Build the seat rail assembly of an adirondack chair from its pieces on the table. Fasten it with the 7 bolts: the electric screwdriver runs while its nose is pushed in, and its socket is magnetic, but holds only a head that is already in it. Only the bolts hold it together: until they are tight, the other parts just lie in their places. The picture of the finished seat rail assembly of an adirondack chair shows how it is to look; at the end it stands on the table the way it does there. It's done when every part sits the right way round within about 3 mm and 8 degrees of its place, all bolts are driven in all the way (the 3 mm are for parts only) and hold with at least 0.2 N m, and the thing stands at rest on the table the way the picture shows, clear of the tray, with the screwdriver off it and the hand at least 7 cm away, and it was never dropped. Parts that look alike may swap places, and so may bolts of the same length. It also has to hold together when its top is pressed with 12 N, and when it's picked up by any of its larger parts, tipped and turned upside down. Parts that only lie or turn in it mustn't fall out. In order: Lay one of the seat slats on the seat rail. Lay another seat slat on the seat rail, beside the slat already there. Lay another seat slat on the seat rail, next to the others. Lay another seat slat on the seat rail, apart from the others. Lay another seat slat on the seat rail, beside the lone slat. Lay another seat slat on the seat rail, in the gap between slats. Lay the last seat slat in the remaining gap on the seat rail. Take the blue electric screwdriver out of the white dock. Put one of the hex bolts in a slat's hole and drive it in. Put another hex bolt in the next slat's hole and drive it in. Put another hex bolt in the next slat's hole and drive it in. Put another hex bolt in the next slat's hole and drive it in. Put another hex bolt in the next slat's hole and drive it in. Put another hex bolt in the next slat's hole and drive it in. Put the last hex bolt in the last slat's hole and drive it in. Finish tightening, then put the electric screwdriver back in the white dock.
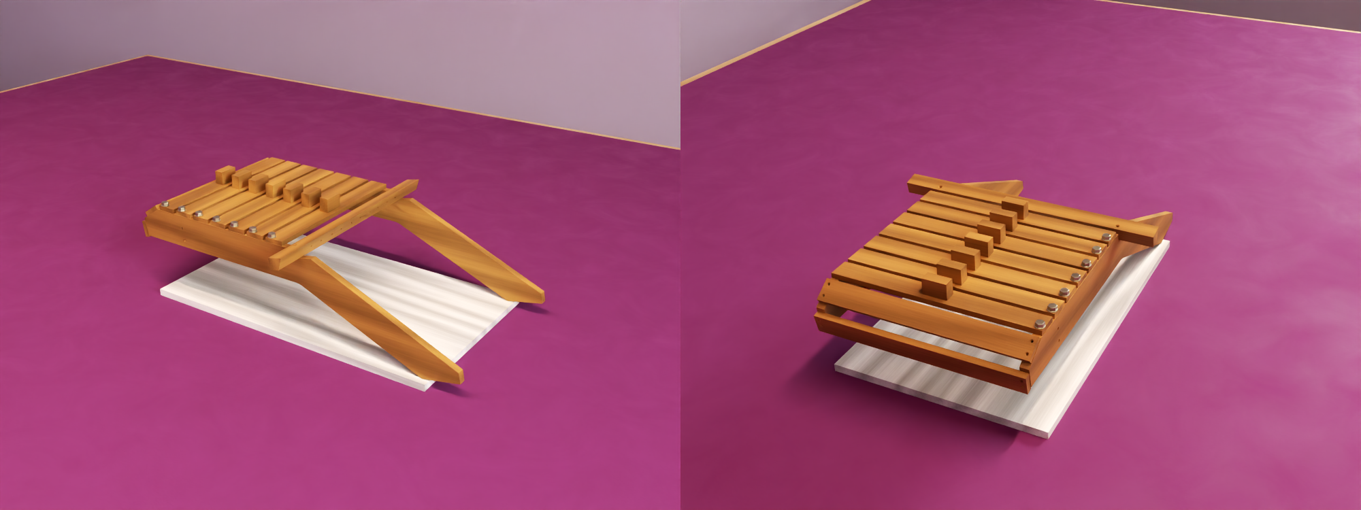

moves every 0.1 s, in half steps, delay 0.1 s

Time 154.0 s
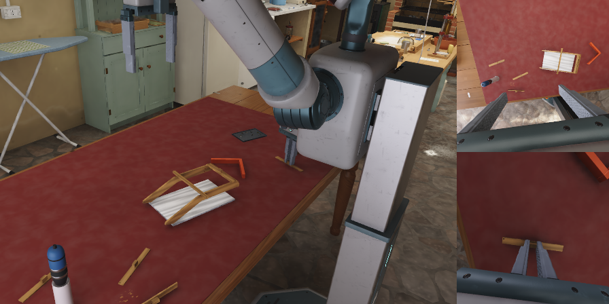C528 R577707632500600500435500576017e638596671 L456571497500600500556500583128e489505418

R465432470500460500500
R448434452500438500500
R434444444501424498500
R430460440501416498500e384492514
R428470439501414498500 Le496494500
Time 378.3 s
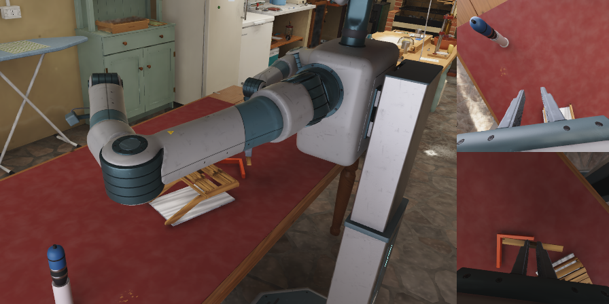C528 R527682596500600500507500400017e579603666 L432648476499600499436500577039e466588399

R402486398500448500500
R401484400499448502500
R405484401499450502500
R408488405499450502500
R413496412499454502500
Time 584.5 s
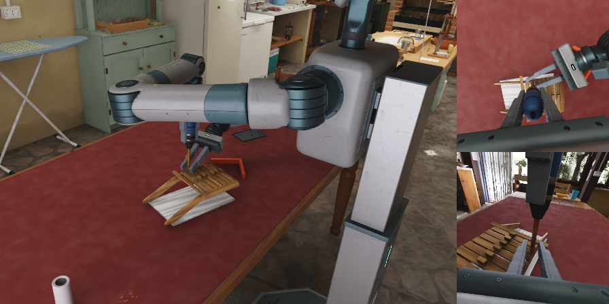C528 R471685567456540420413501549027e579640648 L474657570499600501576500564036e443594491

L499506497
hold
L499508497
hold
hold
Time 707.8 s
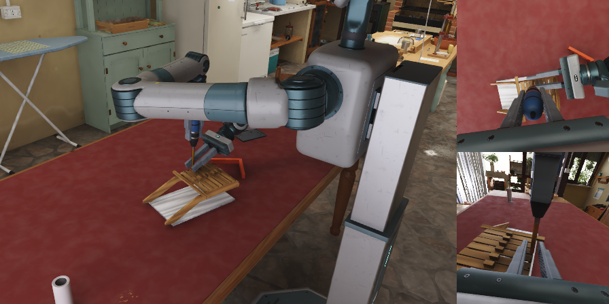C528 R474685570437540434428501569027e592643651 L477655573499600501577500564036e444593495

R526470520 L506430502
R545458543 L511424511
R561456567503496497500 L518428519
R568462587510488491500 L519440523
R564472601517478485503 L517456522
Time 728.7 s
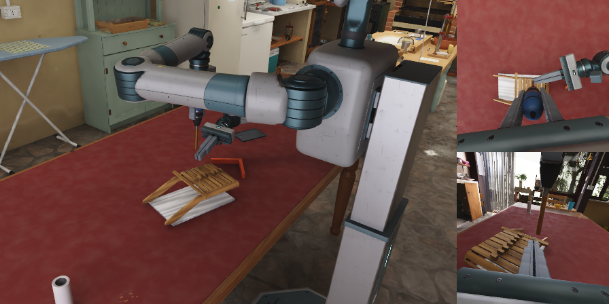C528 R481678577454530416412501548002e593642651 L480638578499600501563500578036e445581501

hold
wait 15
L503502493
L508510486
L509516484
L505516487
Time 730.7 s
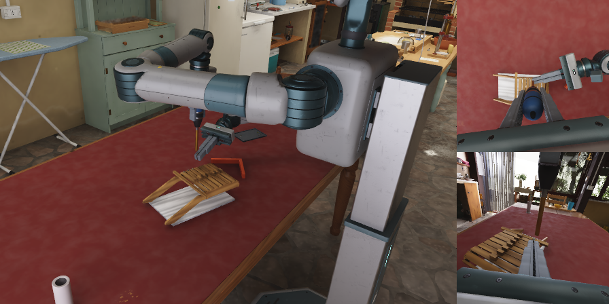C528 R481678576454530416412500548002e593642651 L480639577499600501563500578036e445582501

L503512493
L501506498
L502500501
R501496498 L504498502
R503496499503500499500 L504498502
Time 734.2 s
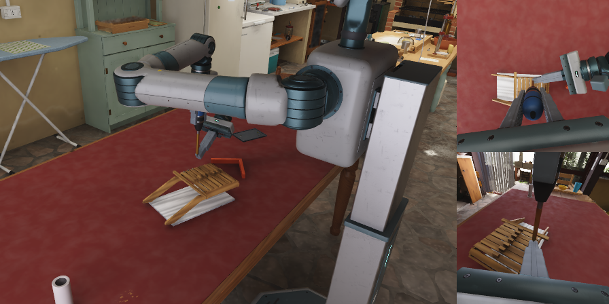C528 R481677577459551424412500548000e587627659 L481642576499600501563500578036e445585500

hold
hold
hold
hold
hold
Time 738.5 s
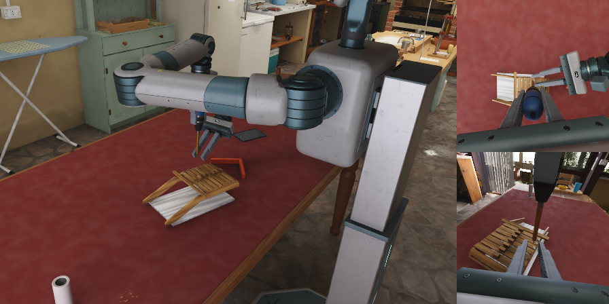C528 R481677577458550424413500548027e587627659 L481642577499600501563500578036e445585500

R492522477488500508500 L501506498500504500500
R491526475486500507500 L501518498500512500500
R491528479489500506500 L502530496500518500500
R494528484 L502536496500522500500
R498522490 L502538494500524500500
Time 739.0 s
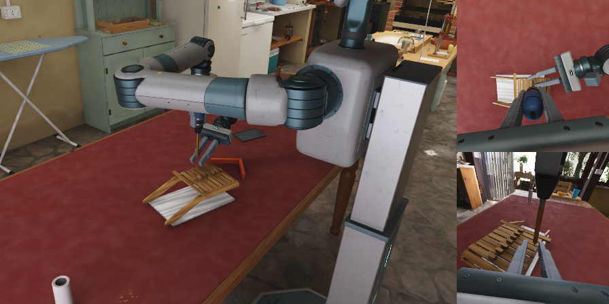C528 R479682573457542420412501548027e587635655 L481645577499600501568500574036e445586500

L502536496500522500500
L502526496500516500500
L502512496500510500500
L501502498
hold
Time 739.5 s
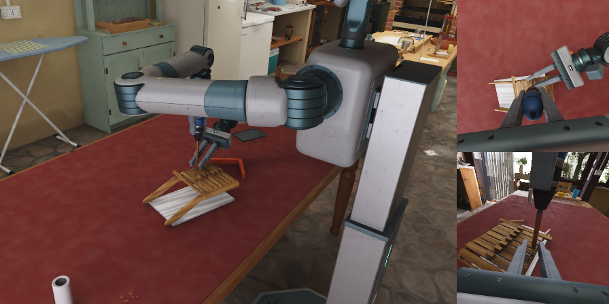C528 R479685573456542420412500548027e588638653 L481651576499600501576500565036e445591499

hold
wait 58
L503500499
L503504499e500500500
L501506498
L501506498
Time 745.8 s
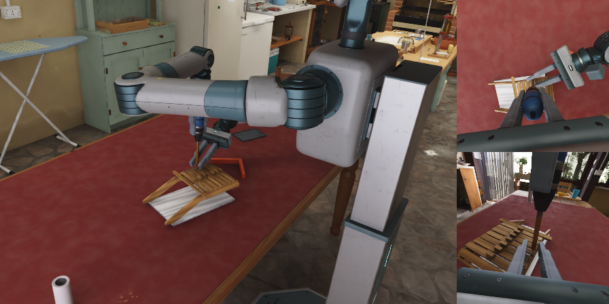C528 R479685573456542420412500548027e587638653 L481652576499600501576500564036e445591499

L498502499
L496500498
L498498499
L503498499
L505498498
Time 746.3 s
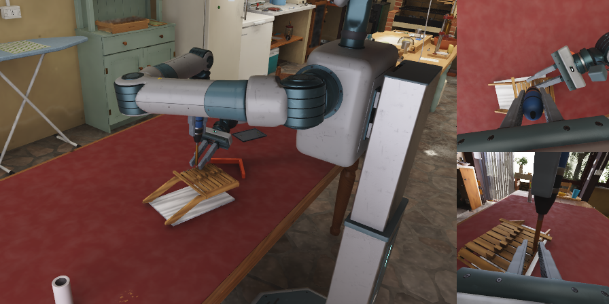C528 R479685573456542420412500548027e587638653 L480653577499600501576500564036e445591499

L507498494
hold
L501496492
L499496493
L495494496
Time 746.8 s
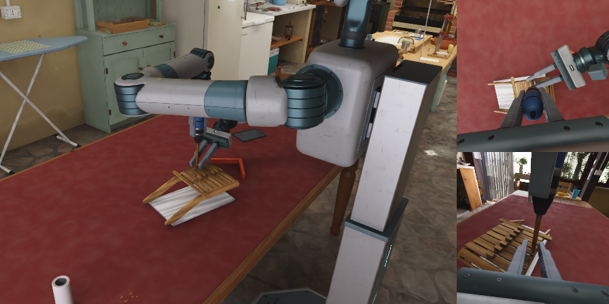C528 R479685573456542420412500548027e587638653 L481653576499600501577500564036e445591499

L496496498
L498496504
L503496503
L506496502
L507496499
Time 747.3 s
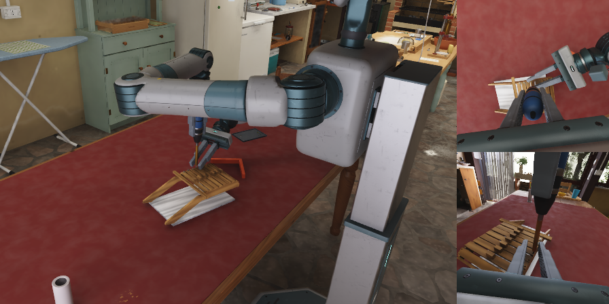C528 R479685573456542420412500548027e587638653 L480653577499600501576500564036e445591499

L506496496
L503496493
hold
L500498496
L498498499
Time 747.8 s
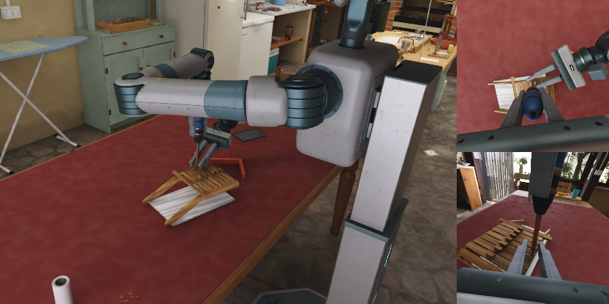C528 R479685573456542420412500548027e587638653 L481653576499600501577500564036e445591499

L500498500
L500498500
hold
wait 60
L503500497
L503504497
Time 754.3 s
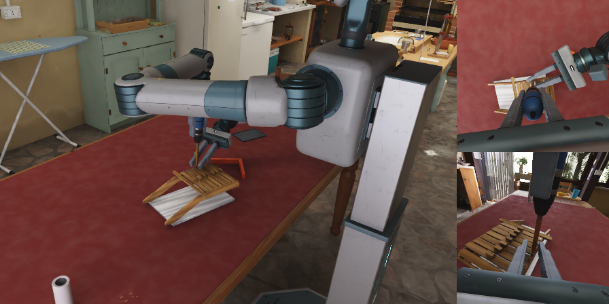C528 R479685573456542420412500548027e587638653 L481654576499600501576500564036e445591499

L503504497
L503502499
L503500499
hold
hold
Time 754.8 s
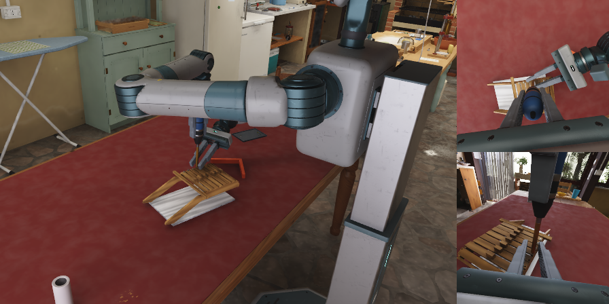C528 R479685573456542420412500548027e587638653 L481655576499600501576500564036e445592499

hold
L502496496
hold
L503496497
L503498499
L502498501
hold
L497496501
L498496499
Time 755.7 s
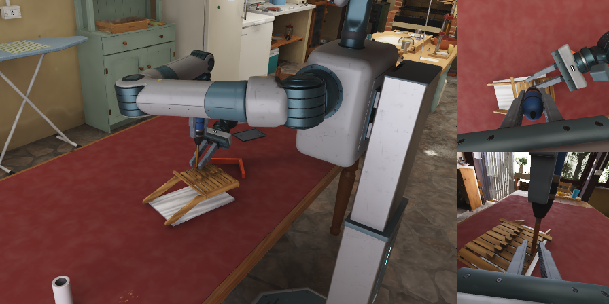C528 R479685573456542420412500548027e587638653 L481655576499600500576500564036e446592500

L498496495
L500496494
L503496493
L504496495
L503498499
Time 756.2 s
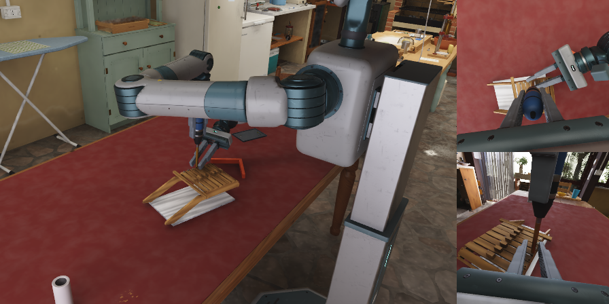C528 R479685573456542420412500548027e587638653 L481655576500600501577500564036e445592499

hold
L500498500
hold
hold
hold
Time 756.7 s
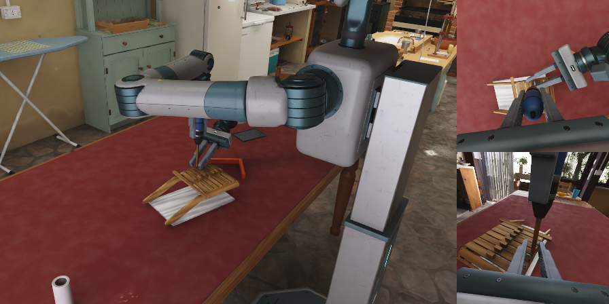C528 R479685573456542420412500548027e587638653 L481655576499600501577500564036e445592499

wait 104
R501502498 L501500498
R501504498 L499502497
R501506498 L499504497
R501506498
L502506496
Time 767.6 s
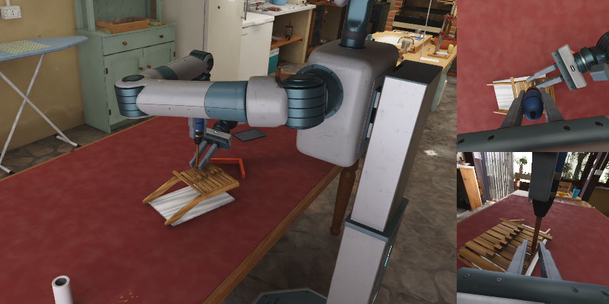C528 R479685573456542420412500548027e587638652 L481655576500600501576500564036e445592499

R501504498
R501504498500500500500 L503508497
hold
L503508499
hold
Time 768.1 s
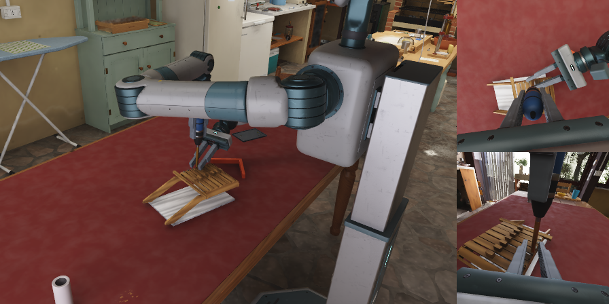C528 R479685573456541420412501548027e587639652 L481656576499600501576500564036e445593499

hold
L501506498
hold
hold
hold
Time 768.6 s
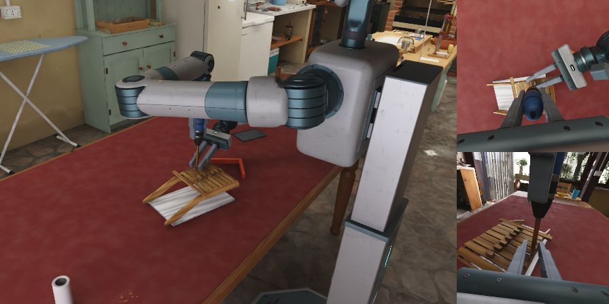C528 R479685573456541420412501548027e587639652 L481656576499600501576500564036e446593499

L501506498
hold
hold
L501508498
hold
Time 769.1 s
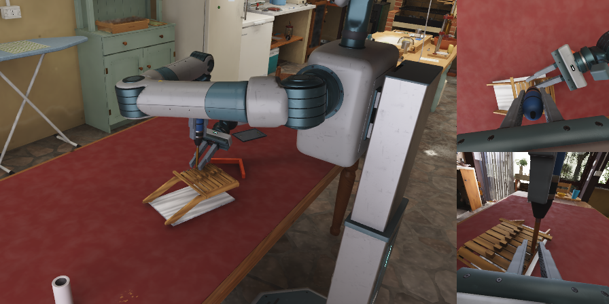C528 R479685573456541420412501548027e587639652 L481656576499600501576500564036e446593499

hold
hold
L501508498
hold
hold
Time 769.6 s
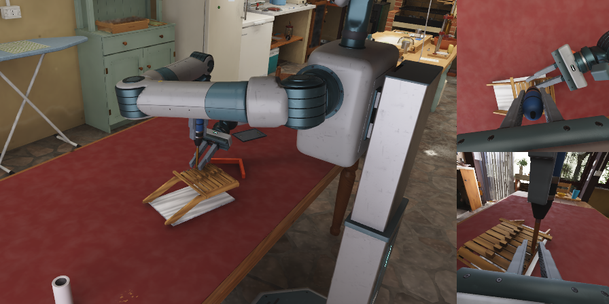C528 R479685573456541420412501548027e587639652 L481656576499600501576500564036e446593499

hold
hold
hold
L501508498
hold
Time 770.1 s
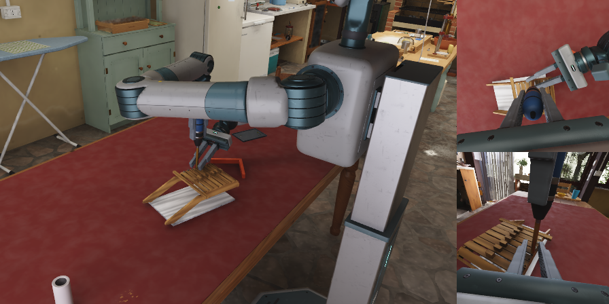C528 R479685573456541420412501548027e587639652 L481657576499600501576500564036e446593499

L502508496
hold
hold
L501506498
hold
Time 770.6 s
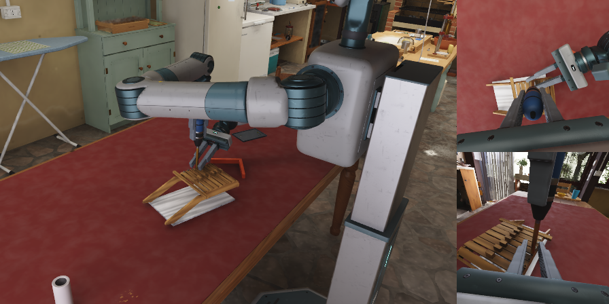C528 R479685573456541420412501548027e587639652 L481657576499600501576500564036e446594499

L501506498
hold
hold
L501508498
hold
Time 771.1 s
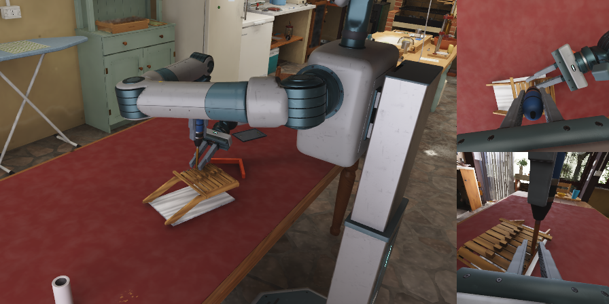C528 R479685573456541420412501548027e587639652 L481657576499600501576500564036e446594499

hold
hold
hold
hold
hold
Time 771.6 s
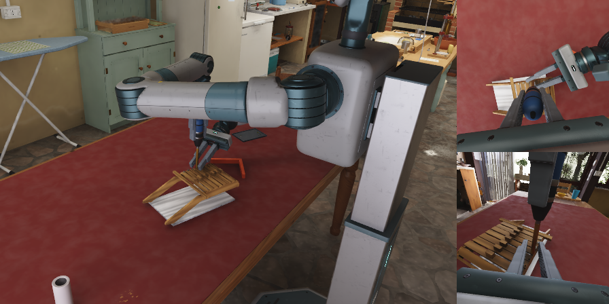C528 R479685573456541420412501548027e587639652 L481657576499600501576500565036e446594499

hold
hold
hold
hold
hold
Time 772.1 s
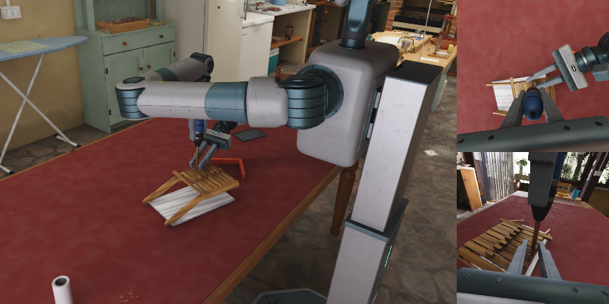C528 R479685573456541420412501548027e587639652 L481657576499600501576500565036e446594499

hold
hold
hold
hold
hold
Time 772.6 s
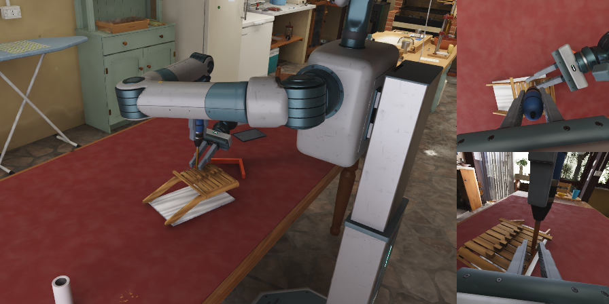C528 R479685573456541420412501548027e587639652 L481657576499600501576500565036e446594499

hold
hold
hold
hold
hold
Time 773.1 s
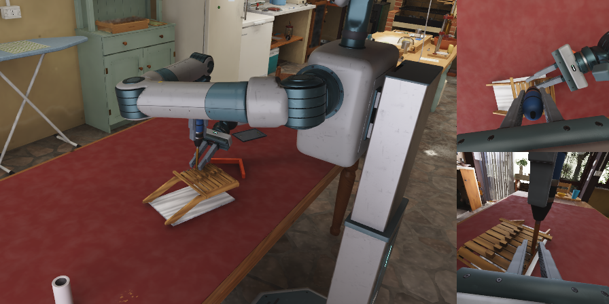C528 R479685573456541420412501548027e587639652 L481657576499600501576500565036e446594499

hold
hold
hold
hold
hold
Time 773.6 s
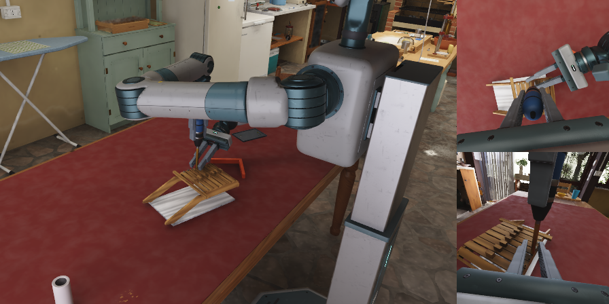C528 R479685573456541420412501548027e587639652 L481657576499600501576500565036e446594499

hold
hold
hold
hold
hold
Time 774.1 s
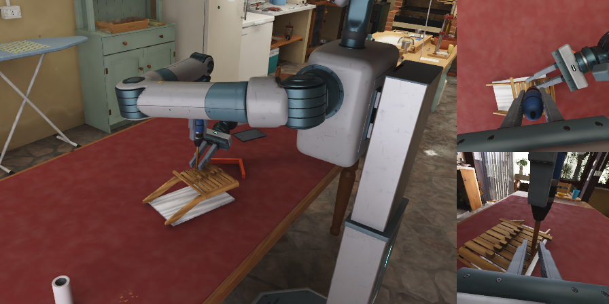C528 R479685573456541420412501548027e587639652 L481657576499600501576500564036e446594499

hold
hold
hold
hold
hold
